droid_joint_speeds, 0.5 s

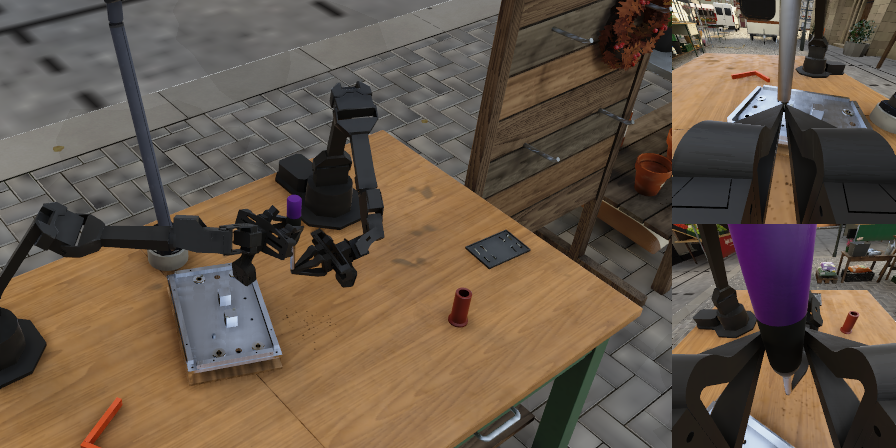R joints 51 32 57 63 50 109, 356 115 1048, -12 93 -34, 99 13 1, 31. L joints 24 17 115 91 73 49, 358 125 917, -18 -96 -19, -98 18 0, 2. Camera 1455 -764 2194, -58 52 -63, 63 77 7

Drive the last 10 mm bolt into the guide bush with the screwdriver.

[0.00, 0.00, 0.00, 0.00, 0.00, 0.00, 0.68, -0.01, 0.00, -0.01, 0.01, 0.01, 0.01, 1.00]
